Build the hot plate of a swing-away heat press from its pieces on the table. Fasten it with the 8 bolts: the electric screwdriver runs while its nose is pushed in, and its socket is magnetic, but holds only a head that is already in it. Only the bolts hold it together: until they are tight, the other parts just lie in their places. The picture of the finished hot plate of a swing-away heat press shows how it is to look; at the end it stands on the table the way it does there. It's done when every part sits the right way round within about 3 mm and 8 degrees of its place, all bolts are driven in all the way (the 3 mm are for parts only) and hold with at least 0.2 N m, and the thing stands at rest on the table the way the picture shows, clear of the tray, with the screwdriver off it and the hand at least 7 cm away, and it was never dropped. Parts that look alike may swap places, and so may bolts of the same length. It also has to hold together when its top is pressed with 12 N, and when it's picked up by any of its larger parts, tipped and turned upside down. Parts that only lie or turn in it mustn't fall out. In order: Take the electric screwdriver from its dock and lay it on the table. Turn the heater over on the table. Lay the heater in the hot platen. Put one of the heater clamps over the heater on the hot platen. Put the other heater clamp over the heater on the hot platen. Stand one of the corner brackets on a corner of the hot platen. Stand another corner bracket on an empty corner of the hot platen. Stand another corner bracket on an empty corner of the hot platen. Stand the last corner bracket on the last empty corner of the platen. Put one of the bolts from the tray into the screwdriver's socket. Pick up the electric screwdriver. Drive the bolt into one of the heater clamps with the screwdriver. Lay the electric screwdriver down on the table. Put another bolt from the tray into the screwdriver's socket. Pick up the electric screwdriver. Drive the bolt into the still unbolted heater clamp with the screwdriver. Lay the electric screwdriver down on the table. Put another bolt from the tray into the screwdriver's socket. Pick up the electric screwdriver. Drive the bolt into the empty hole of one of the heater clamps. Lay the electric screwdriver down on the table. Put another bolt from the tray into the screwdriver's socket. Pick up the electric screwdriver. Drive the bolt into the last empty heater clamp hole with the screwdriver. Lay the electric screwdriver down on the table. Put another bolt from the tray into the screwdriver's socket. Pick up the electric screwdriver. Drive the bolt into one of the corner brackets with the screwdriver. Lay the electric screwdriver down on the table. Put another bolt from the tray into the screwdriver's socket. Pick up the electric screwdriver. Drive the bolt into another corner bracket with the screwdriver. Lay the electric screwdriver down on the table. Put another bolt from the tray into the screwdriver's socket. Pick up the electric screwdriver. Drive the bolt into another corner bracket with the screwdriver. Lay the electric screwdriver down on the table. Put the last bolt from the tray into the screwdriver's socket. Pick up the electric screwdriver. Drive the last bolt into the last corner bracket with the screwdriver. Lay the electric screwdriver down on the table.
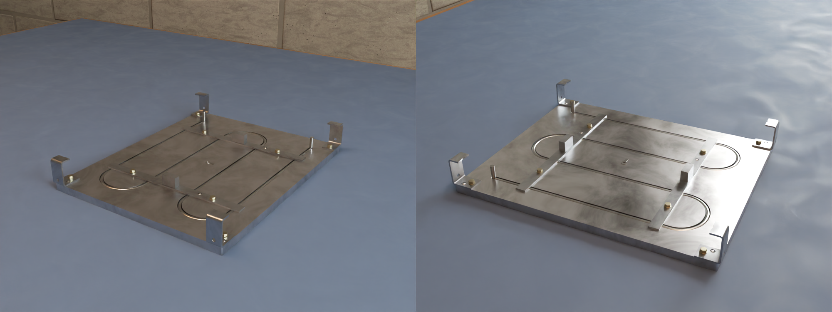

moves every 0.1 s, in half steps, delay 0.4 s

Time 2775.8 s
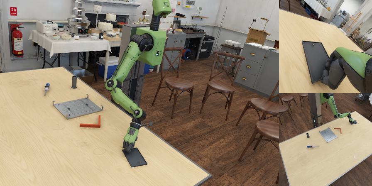C524 R521725545499600496461496408003t517534605i518560608m507543574r490540566e483661624

Rt500498503
R496504499500502500500
R496502499
hold
